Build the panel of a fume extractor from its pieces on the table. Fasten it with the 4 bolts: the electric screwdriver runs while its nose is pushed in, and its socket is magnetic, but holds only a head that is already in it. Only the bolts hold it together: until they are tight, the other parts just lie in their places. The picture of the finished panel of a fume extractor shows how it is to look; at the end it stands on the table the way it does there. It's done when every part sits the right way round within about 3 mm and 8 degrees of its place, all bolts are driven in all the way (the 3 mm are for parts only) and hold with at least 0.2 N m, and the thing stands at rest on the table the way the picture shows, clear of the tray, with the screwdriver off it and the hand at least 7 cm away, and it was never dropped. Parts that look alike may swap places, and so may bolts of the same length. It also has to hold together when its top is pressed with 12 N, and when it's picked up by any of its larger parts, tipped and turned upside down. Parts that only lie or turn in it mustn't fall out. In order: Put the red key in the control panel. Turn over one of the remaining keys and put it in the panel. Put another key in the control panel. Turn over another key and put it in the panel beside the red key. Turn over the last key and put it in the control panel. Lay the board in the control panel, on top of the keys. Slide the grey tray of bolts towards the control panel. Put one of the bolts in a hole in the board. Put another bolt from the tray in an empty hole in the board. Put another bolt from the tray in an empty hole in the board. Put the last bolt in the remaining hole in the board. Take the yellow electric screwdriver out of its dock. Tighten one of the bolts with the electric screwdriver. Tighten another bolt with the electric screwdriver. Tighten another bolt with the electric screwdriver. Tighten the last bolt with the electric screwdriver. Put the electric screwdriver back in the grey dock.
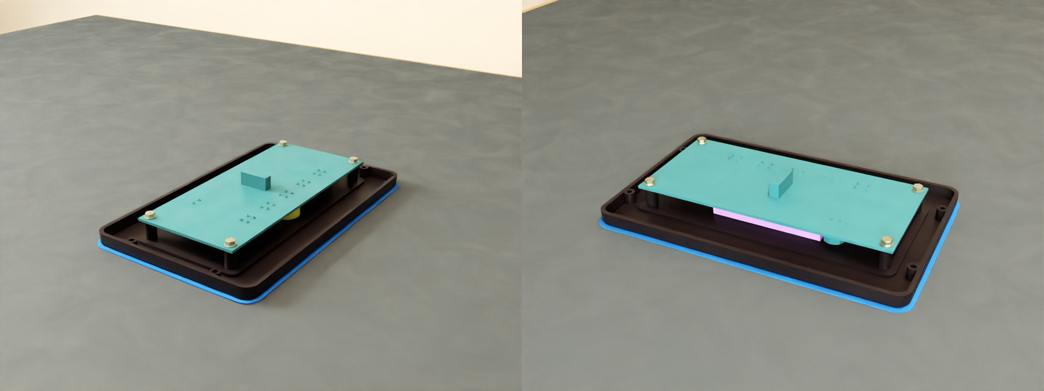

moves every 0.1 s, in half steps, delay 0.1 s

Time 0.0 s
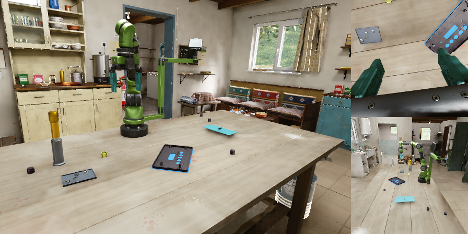C515 R453527460500600500579500561094e444478537

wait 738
R498504500500504500500
R496510503498512498500
R491518504495522497500
R485526507493530495500
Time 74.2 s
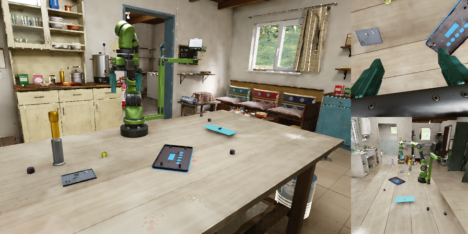C515 R453529461501600499583500556094e444478538

R477536509491540496500
R474544511489550496500
R474550511487554496500
R472554514485554497500
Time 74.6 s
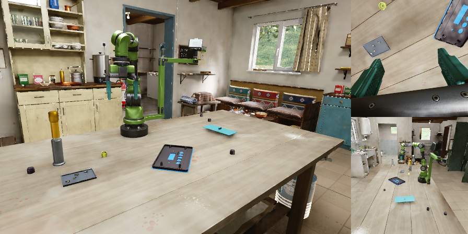C515 R448537463502600491596500527094e443476544

R472554514485556499500
R472554512485556499500
R472554512486556501500
R472554512486556503500
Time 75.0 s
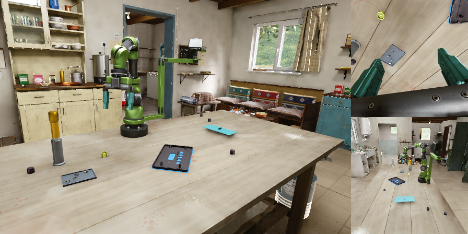C515 R442549465497598480599500487094e442475552

R474552511487556505500
R472552512487556507500
R472552514489556506500
R474552515489554506500
